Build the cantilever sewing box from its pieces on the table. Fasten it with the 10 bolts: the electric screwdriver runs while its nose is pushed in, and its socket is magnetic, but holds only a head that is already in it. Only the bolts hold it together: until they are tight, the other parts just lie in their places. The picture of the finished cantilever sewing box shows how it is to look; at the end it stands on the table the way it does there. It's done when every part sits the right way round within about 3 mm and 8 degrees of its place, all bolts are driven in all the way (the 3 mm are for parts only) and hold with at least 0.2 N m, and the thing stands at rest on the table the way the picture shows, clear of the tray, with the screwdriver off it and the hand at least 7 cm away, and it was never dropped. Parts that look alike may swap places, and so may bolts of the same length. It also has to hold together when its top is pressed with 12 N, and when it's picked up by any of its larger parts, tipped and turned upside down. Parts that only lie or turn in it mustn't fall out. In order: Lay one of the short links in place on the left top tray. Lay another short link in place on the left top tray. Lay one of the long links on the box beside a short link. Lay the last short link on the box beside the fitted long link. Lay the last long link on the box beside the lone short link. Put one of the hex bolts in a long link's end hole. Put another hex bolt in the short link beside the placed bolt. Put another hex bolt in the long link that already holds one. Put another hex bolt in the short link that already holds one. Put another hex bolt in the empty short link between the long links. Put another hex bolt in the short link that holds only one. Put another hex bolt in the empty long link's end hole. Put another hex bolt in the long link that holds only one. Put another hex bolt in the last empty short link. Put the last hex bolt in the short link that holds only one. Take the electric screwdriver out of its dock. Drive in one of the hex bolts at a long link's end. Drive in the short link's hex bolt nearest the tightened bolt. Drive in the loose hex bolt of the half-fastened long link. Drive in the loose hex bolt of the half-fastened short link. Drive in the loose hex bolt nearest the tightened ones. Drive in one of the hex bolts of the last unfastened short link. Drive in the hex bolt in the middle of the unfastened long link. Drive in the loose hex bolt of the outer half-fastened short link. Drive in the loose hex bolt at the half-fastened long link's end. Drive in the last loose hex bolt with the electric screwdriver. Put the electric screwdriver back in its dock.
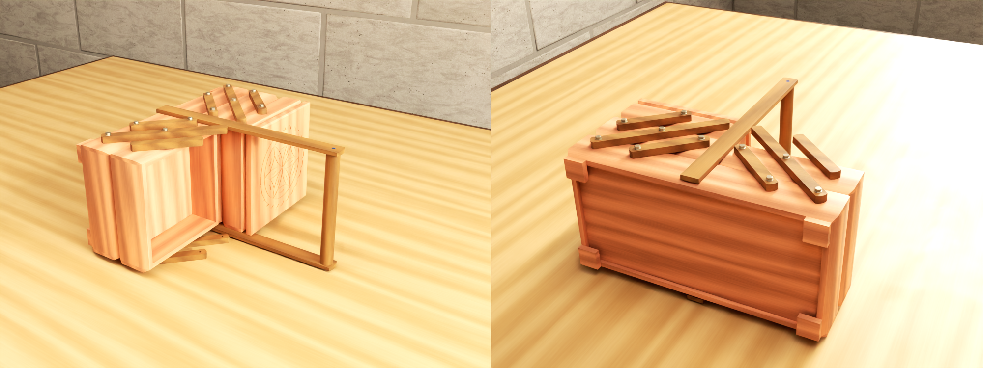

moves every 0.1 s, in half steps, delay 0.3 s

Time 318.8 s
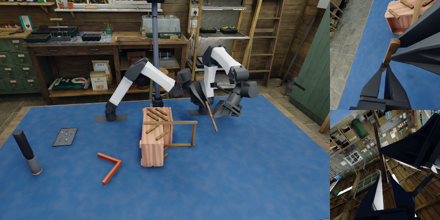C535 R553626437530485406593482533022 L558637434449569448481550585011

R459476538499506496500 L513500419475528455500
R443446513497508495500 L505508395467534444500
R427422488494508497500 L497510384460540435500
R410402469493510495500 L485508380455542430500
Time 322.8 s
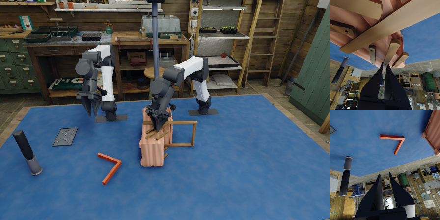C535 R422638429502580440600500504022 L493646421462580454578501438011

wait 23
L499496496
L499500496
L499502496
L499502496
L499500496
L497500495
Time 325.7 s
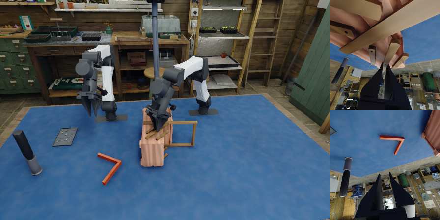C535 R422638429502581441600500503022 L493647421462580454578501438011

L497498495
L497500495
L497500495
hold
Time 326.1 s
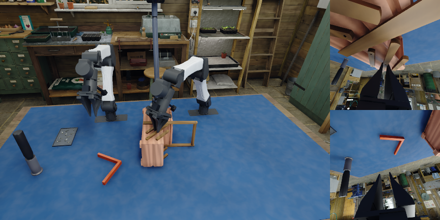C535 R422638429502581441600500503022 L493648422462580454578501438011

hold
L498496498498500502500
hold
hold
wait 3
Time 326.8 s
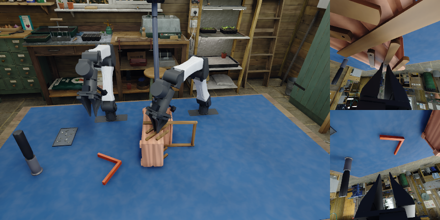C535 R422638429502580441600500503022 L493649421462580454578501438011

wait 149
R497500504502500498487 L498498498498500502514
R488498502504500499500 L498498498498500502510
R471502501506506499500 L498496498
R453516500513518496500 L498490498
R434536505522532491500 L498484498
R415556510530548489500 L498476500
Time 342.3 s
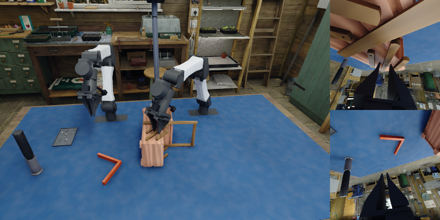C535 R422638429502581441600499503009 L493649421462580453578501438023

R404568518535560487500 L502468502
R398574528537566484500 L505462507
R399578536535570484500 L509462510
R399580546535572482500 L510476514
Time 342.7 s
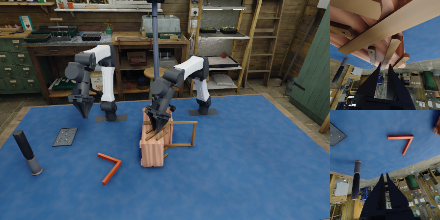C535 R412641428496585447599498489009 L492647421461578452578501438021

R404580553535572482500
R409578560535572482500
R414578565534572481500
R419578572532574481500
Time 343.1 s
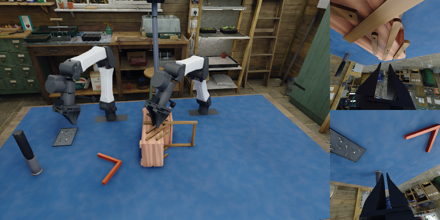C535 R398651431489592463592495460009 L492640420459577450578501438021

R427578573530570481500
R436580568527564482500
R448578554520552487500 L502504502
R464572537513538492500
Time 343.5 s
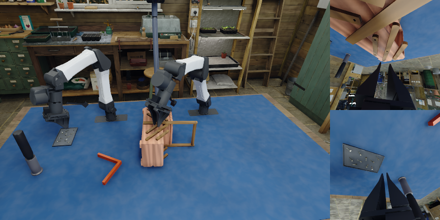C535 R382664441490599486568497427009 L493639421460578452578501438021

R477562518507524497500
R485548506
R488536498
R488526496
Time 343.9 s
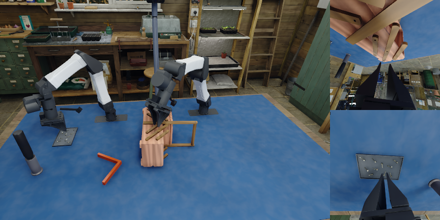C535 R374676451498600501545502411009 L493639421461578452578501438021

R490520498
R490516498
R492512501
hold
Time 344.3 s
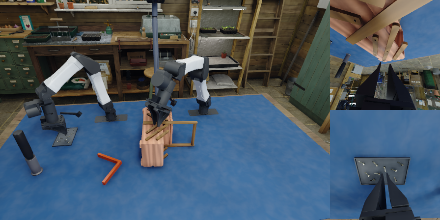C535 R373682452499600503540503408009 L493639421461578452578501438021

hold
hold
hold
hold
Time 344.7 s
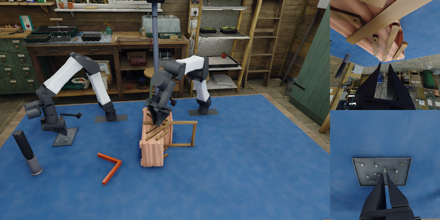C535 R372684452498600502539503408009 L493639421461578452578501438021

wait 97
R496504499502504502500
R496510499502516502500
R496514499502522502500
R496514499
hold
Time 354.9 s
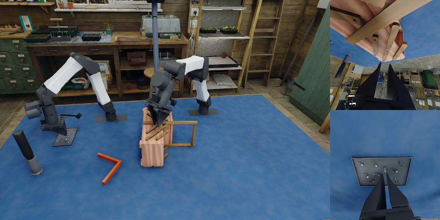C535 R372684452498600502539502408009 L493639421461578452578501438021

R494506497
hold
hold
hold
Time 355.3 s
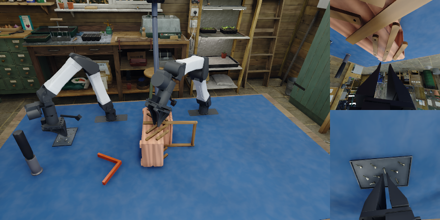C535 R372686452498600502532503405009 L493639421461578452578501438021

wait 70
R494506501
R494510501
R492512499
R492514499
R494514499
